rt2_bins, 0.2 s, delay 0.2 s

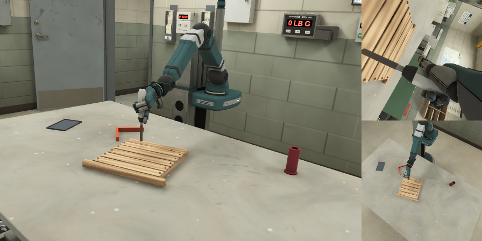R 119 -756 168, -49 -79 -37, 84 -55 6, 0, tips 65 96 79, 21 33 71, 5 34 60. Base. Camera 977 -1580 501, -57 77 -29, 79 60 6

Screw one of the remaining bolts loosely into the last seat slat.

0 128 128 126 128 128 128 255 128 128 128 128 128 128 128 128 128 128 128 128
